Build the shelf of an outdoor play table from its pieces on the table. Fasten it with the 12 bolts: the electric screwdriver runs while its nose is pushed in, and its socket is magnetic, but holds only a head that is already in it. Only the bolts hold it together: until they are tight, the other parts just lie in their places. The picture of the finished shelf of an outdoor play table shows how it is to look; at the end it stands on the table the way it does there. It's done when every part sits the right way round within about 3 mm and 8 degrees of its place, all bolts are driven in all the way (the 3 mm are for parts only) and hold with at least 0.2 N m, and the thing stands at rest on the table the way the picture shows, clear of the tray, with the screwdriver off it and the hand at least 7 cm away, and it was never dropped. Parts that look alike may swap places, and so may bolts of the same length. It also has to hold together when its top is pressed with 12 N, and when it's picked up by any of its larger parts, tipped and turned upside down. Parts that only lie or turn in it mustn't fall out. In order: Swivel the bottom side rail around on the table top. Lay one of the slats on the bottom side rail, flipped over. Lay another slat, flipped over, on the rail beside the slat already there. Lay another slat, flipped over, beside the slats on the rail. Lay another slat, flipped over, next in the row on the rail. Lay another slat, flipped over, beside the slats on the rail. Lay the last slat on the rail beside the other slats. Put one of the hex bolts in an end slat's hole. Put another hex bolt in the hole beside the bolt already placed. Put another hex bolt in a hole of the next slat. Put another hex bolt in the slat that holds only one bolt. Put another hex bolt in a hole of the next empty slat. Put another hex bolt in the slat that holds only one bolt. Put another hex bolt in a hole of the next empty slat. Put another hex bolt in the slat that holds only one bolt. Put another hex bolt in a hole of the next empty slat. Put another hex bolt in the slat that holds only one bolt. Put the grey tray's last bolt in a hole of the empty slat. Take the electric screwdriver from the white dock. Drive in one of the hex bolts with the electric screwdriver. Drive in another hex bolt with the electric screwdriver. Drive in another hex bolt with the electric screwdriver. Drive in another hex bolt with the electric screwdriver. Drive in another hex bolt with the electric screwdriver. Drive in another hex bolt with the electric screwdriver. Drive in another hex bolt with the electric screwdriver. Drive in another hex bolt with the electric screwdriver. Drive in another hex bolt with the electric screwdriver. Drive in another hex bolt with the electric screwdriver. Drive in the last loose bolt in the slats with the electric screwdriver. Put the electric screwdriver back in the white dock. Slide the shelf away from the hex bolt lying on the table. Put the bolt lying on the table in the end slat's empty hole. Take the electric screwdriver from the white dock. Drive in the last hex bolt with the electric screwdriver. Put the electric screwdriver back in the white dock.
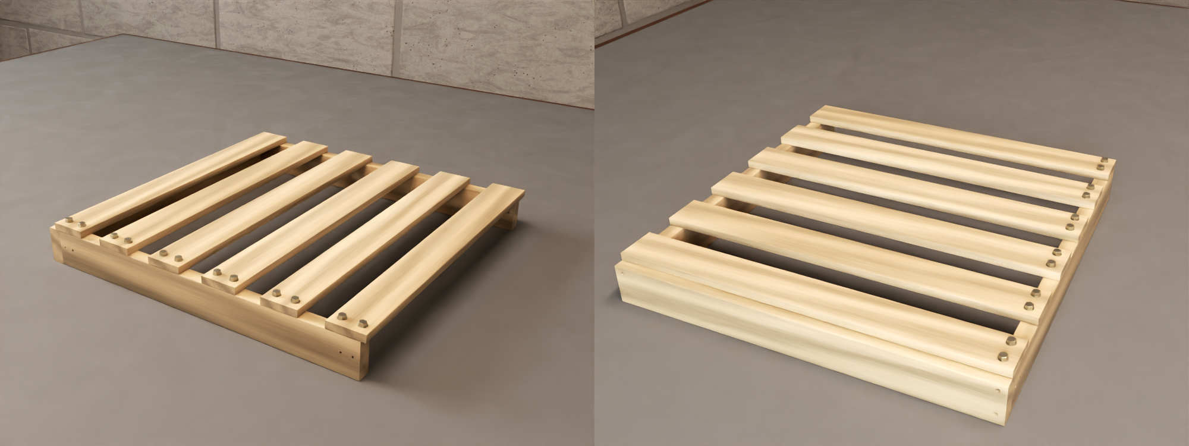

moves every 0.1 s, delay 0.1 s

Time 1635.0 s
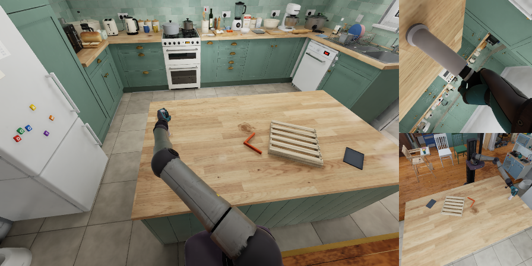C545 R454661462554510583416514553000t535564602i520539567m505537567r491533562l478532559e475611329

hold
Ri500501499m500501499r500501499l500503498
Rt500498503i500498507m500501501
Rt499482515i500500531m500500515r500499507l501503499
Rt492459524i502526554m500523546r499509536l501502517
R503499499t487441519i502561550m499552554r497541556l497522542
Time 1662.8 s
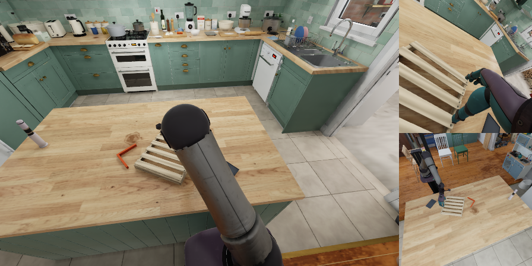C545 R482666396500600501534499594096t515490624i522603625m505603625r487587621l473595607e495555307

Rr502465451l506452456
Rr502489468l503478457
Rl500499476
Rl500501494
Rr500500498l501500498
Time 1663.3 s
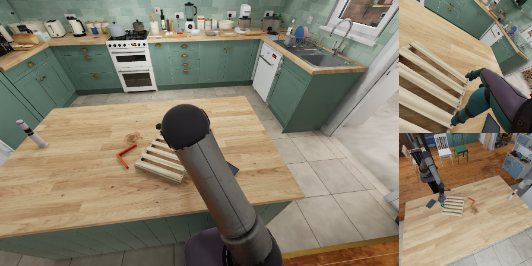C545 R482666396500600501534499594096t515488623i523605624m506606626r490540571l479538564e495555307

R501500499t500510501i500493501m500495500r500500496l500500497
R501503499t500516502i500485501m500489500
R502508499t500515501i501486501m500489500
R502517500t500512500i501489500m500489500
R502525500500501500500t500511500i500489500m500488500
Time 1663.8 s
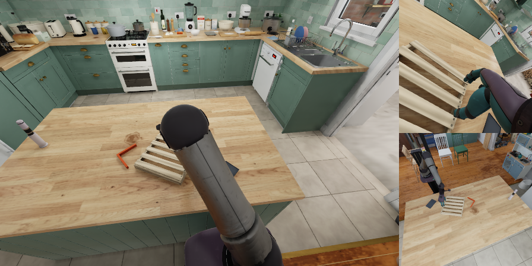C545 R482669396500600501534499594071t515505625i524589626m506593625r490540567l478539560e494556308

R501529500t500513500i500490500m500488500
R501529499t500512500i500489500m500488500
R501524499i500495500m500488500
R502516499t500502500i500495500m500495500e489513504
R502508500t500502500i500496500m500495500
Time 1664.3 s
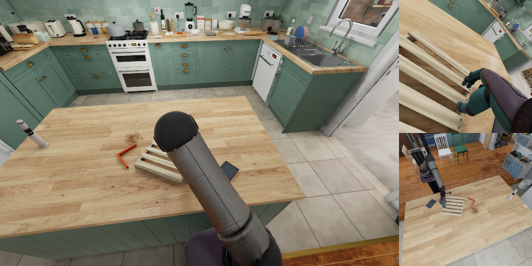C545 R482681397500600500535500594041t515519625i524576626m506575626r490540567l478539560e489564311

Rt501508499i499493499m500496499r500500498l501500499
Rt502521495i499488498m500489497r500500497l501500497
Rt500499500i500501500m500499500r500501500l501500500
Ri501504501r500500501l500500501
hold
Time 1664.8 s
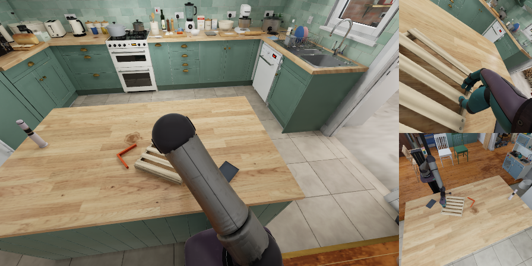C545 R482682397500600500535500594031t515525624i524571625m506571625r490540566l479539559e488564312

hold
Rt500499500m500501500
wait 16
R501500499
R501502499
R501505499
R500509500
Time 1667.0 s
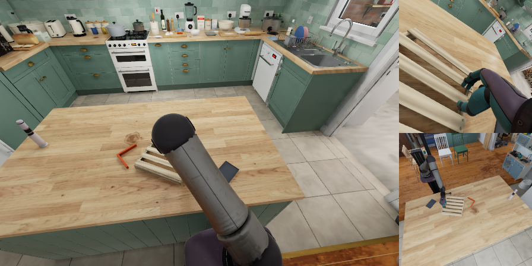C545 R482683397500600500535500594037t515521624i524573626m506573625r490540566l479539559e487565312

R500512500500501501500
R500514500
R500513500
R501511500500500500500
R501509499
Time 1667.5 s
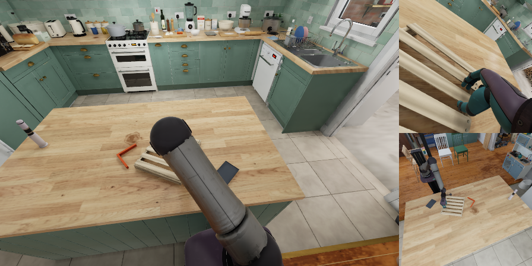C545 R482688397499600500536500593037t515521624i524573626m506573625r490540566l479539559e485568313

R501507499
R500506499
R501504499
R501502499
R501502499
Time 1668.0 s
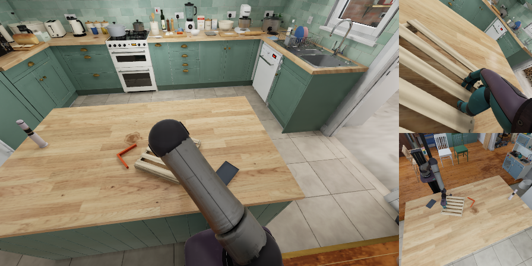C545 R481691397500600500535500594036t515521624i524573626m506572625r490540566l479539559e484571314

hold
Rm500502501
hold
Rm500503501
Rt500501500i500497500m501501501
Rt500505500i500494500m500496501
Ri500493499
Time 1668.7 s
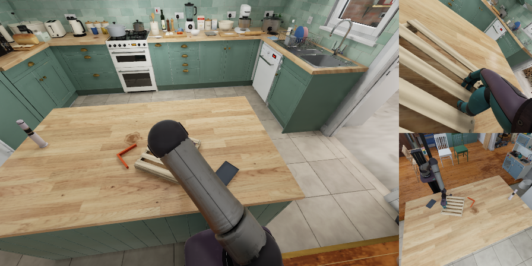C545 R479690398500600501535499594034t515522624i524571626m506571625r490540566l479539559e482571315

Rt500505500i500493500m500495500
Rt500499500i500499500m500494500
Rt500502499i499498499m500499499
Rt501519495i498491497m500492497r500501498l500500499
Rt503534489i498484495m499486494r500500497l500500497
Rt505541483i497479493m499481492r500500497l501500497
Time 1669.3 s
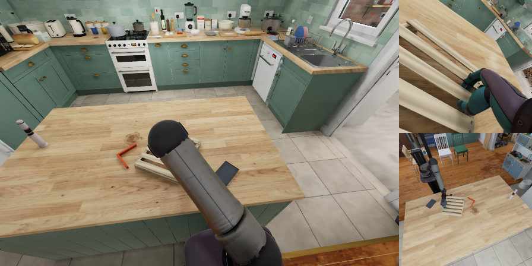C545 R481691397500600501535499594027t515524624i524567625m506567625r490540565l479539559e483571314

Rr500500497
Ri497478492m499481491r500500497l501501498
Rr500500497l501501498
R502500499r500500497l500500498
R501499499r500500497l500500498
R501498499t505539483m500481492l500500498
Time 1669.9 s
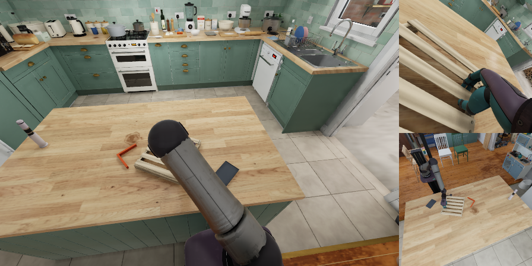C545 R481691397500600501535500594026t515526624i523567625m505567625r490540560l479540554e484571314

R501496499r500501498l500501498
R501494499
R501492500l500501499e501497498
R499493503r499501499l500501499
R498494507
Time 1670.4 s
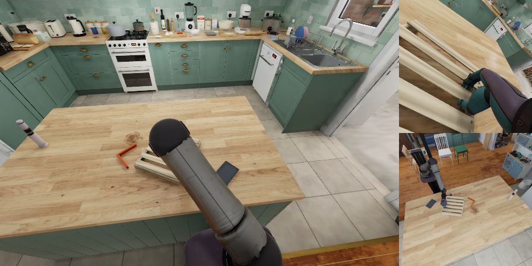C545 R481690397500600500535500594026t515526624i524567625m506567625r491541557l479541552e484570313

R495496512r499501499
R492497516r500502499e513503516
R490497518
R490497520
R490498520m499480491
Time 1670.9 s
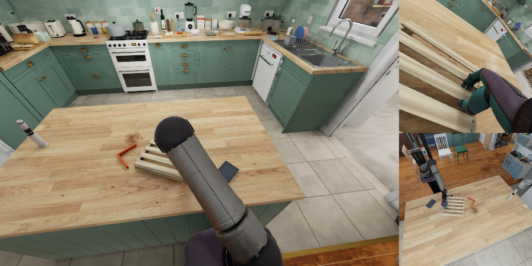C545 R478689403500600500535500594026t512526624i524566625m506567625r490543556l478542551e488572319

R489498520i497480493
R489498520t509539483
R489498520
R491499517t511540483
R492499515t512540483
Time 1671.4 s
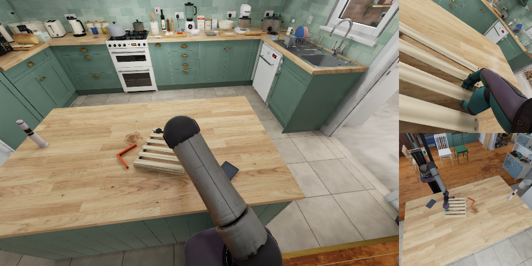C545 R474689412500600500535500594026t509526624i523565625m506568625r490543556l478542551e490576324

R495500510
R497501506t513540482
R499503502
R500504501t513540482
R501503500t513540482e496506500
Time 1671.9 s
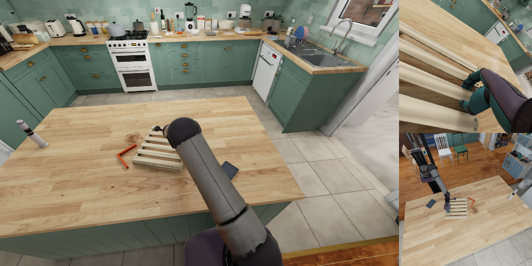C545 R471690416500600500535500594026t510525624i523565625m506568625r490543556l478542551e491581327

R501502500
R501501499t513540482
hold
R501501499
Rt514540482
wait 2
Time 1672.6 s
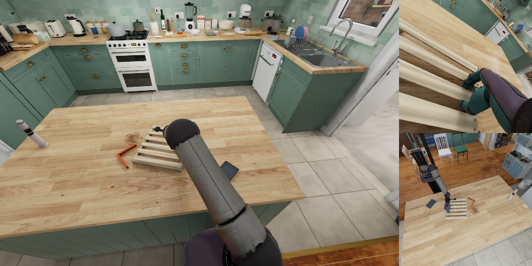C545 R471691417500600500535500594026t512525624i524565625m506568625r490543556l478542551e490581327

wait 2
Rt509526492i499488496m500487495
Rt501505499i500498499m500498499
Rt500498500i500502500m500502500
Rt500497500i499504500m499504500
Rt502493500i499507500m500507500r500499501l500499501
Rt503495500i500507500m500508500r500500503l501498503
Rt503498500i501503500m501508500r500499504l500498505
Rt502502500m501508501r500497504l500499503
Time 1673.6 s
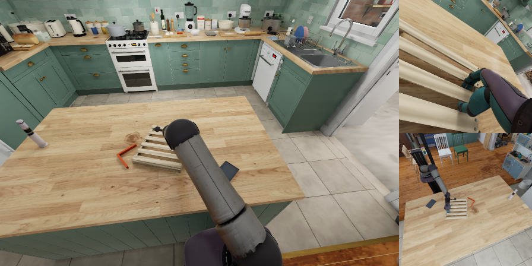C545 R470691417499600501535500594038t513518624i523572625m506571625r490542557l478540552e490581327

R502501499r500498505l500500502
Rm500507501r500500504l501500502
Rr500500504
Rl500500502
Rm501507502l500500502
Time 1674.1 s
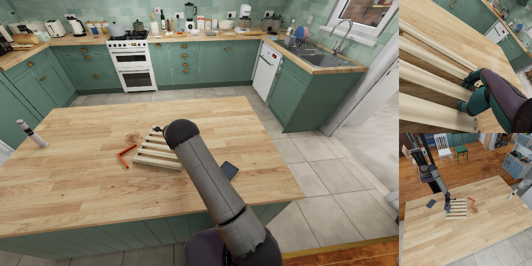C545 R468690417500600501535500594038t515520624i524573625m506573624r490540565l479539557e488581328

Rr500500501
Rm501508502l500500502
R502499500
R502496500m500508502
R502490500
R502483500
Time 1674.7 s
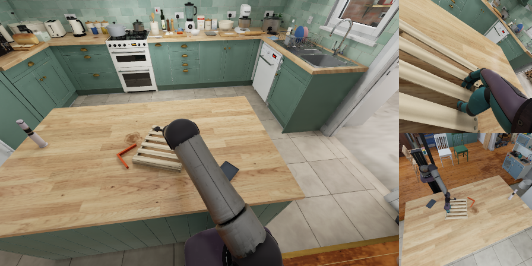C545 R471690417500600501536500593039t515520624i524573625m507576626r490540566l478539560e490581327

R501476500
R501472499m500495499
R501470498m500492499
R502472498e506484493
R501476498
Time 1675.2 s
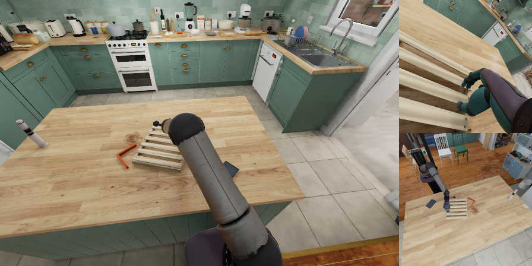C545 R471679416499600501536500593039t515520624i524573625m507575626r490540566l478539560e494575325

R501482499
R501489500
hold
hold
R501499499
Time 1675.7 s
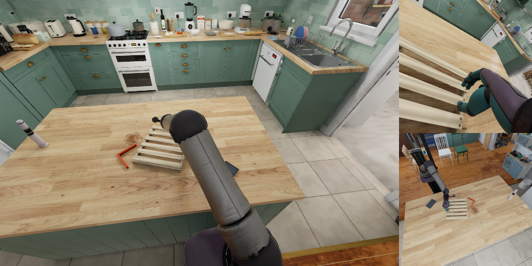C545 R471674416500600500535500594038t515520624i524573625m507574626r490540566l478539560e495571324

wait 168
Rt500497501i499505502m499495497
Rt500487502i497516502m499482487
Rt500476500i494524500m499471467
Rt501473498i493525497m500477459
Rt501480497i495517496m501490465
Rm501498484
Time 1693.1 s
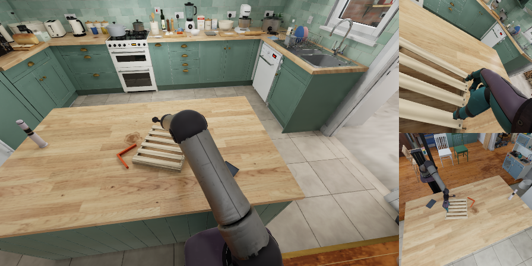C545 R471674416500600500535500594067t515491624i516603625m506543582r490540566l478539560e495571324

Ri499503499m501499494
Rm500500497
hold
Rt500504501i500492502
R502499498t500511501i500482498
R503500496500499500500t500514501
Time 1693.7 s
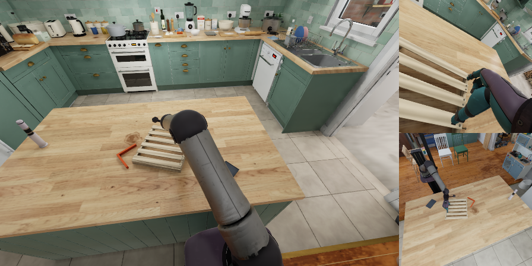C545 R471674416500600500535500594062t515493624i515596625m506544574r490540566l478539560e495571324

R508503492500498500500t500512498i500487490
R513509487501496500500t500510493i501488485
R520517479501494500500t500512485i501489487
R525524473501492500500t500510485i501490493
R529530469501491500500t501511489i501491498e484498487
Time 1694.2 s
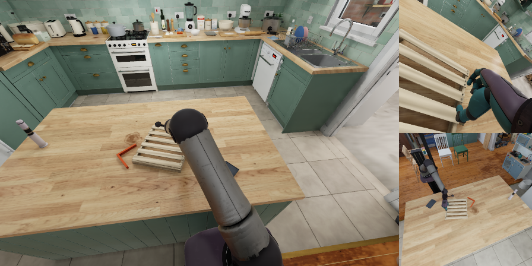C545 R476678411500600501530499595032t516512614i517576608m506544574r490540566l478539560e495568322

R530534468502490500500t501511495i501488500
R528534469502491500500t501510498i501488500
R526531471501492500500t501510499i501495500
R522525477501494500500i501495500
R517519483501495500500t500507500
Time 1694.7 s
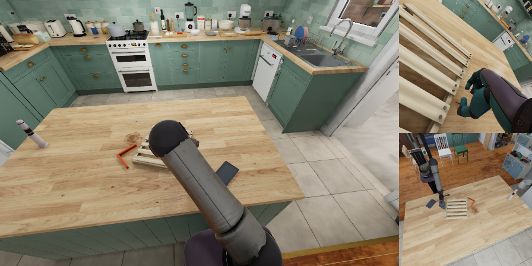C545 R488693398500600503517497599010t517527606i518562608m506543574r490540566l478539560e483572315

R511512490t500505500i500499499
R506507495t500501498i501494497m500500499r500500499l501500499
R503503498t501507495i502488493m500500497r500500497l501500497
Rt502514492i503483490m500500497
Rt502514493i502488493m500500497r500500497l501500497
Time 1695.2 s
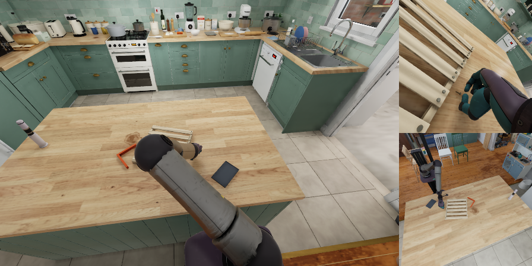C545 R491698395499600504513496599000t518538602i520550603m506543571r490540564l479539557e474580310

R501499499t499497503i498509505m500500502r500500502l500500502
Rt499496504r500500502l500500502
Rm500500503
Rr500500501l500500501
hold
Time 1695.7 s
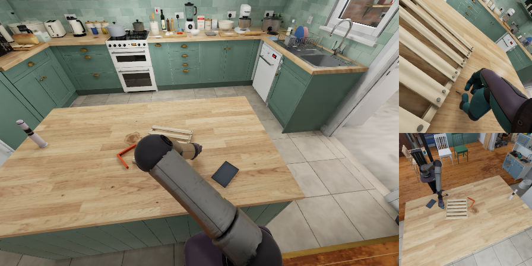C545 R491698395500600504513496599001t517535606i518559607m506543574r490540566l479539559e474580310

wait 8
R501500499500499500500
R500501499
R498503499500498500500
R496505500500497500500
R495507500500496500500
R495508500
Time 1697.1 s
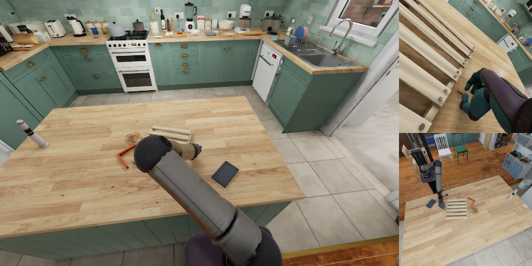C545 R491699395500600503511497599001t517535606i518559607m506543574r490540566l479539559e473582310

R497508500500498500500
R498506499
R500504499
R500503499
hold
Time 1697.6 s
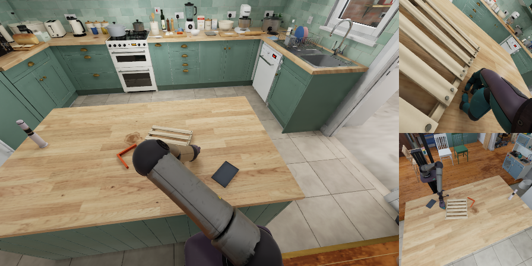C545 R489702395500600503508497600001t517535606i518559607m506543574r490540566l479539559e471586310

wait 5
Rt501501500i500499500
Rt500505500i500496500
hold
Ri501495500
Rt500503500i500495500
